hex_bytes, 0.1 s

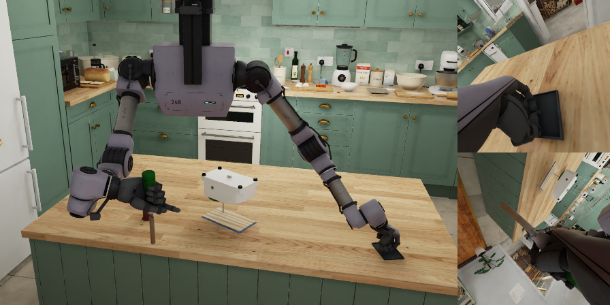R -159 530 1048, 88 13 -46, 40 32 86, 0, tips 33 78 94, 26 110 121, 5 37 67, -11 32 64, -25 27 66. L 617 900 1437, -1 100 0, -83 -1 -56, 0, tips 16 -36 108, 22 -55 109, 5 -43 74, -11 -40 66, -27 -38 60. Base. Camera 901, 0 33 94, 100 -1 0

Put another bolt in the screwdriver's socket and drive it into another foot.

800800800800800800FFF800800800800800800800800800800800800800800800800800800800800800FFF8007EF8017FE812800800800800800800800800800800800800800
